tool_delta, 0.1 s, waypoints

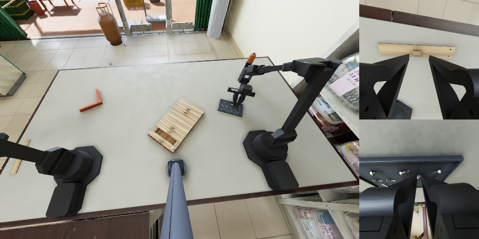R 349 635 465, -17 80 -57, 96 0 -28, 6. L -818 593 166, 0 100 -1, -19 1 98, 34. Head -6 60. Camera 652, 0 87 50, 100 0 0

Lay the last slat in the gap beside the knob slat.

R500500500499500499496 L500497519500500501499
